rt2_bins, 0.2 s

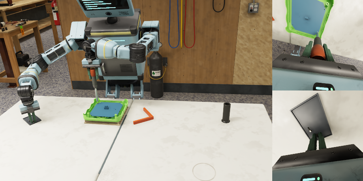R 498 -476 15, 0 1 -100, -63 78 0, 8. L 318 -100 236, 1 0 -100, 0 -100 0, 35. Base. Camera 1838 442 868, -89 -16 -42, -15 99 -7

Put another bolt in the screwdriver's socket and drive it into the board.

0 127 127 128 128 128 128 255 128 128 128 128 128 128 254 128 128 128
